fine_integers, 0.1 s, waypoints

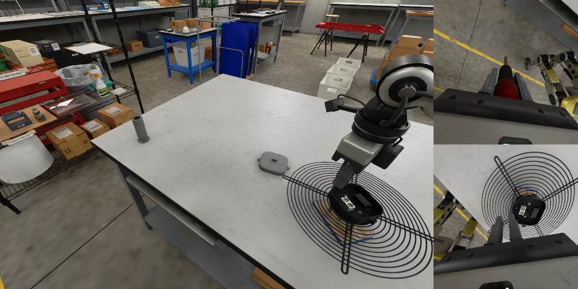R 380 -263 941, 0 -1 -100, 59 -81 0, 14. L 344 480 1045, 0 0 -100, -35 -94 0, 35. Base. Head 0 40. Camera 125 1 1250, 77 0 -64, 0 -100 0
38044,-26257,94089,29823,9690,-79,1365,34354,47974,104465,30886,-5651,58,3462,0,0,0,6,6974

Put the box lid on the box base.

37045,-27758,94089,29729,10027,-43,1365,36354,46975,104465,30966,-5204,-8,2467,-5,-4,456,-177,6972
